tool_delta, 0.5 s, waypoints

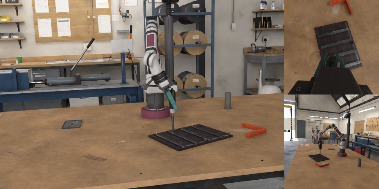R 137 307 1346, 42 91 9, 20 0 -98, 27. Camera 447, -1 18 98, 100 3 0

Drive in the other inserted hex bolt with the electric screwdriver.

R498500505501500498473
